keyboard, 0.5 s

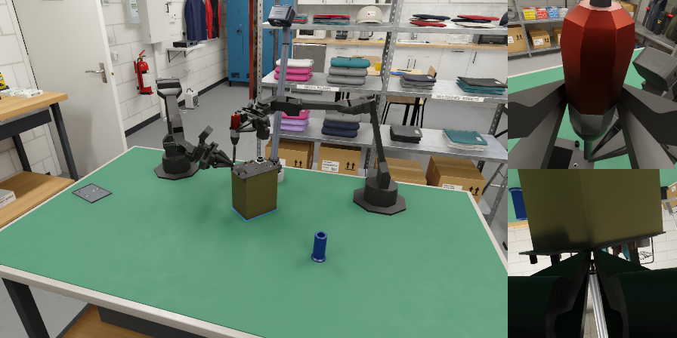R -84 551 1125, 94 29 -18, 21 -8 98, 1. L -65 412 1125, -71 28 -64, -68 -3 74, 33. Camera 1507, 0 45 89, 100 0 0

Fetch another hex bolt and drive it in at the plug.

R> x1 L> d2 f3 s1 x10
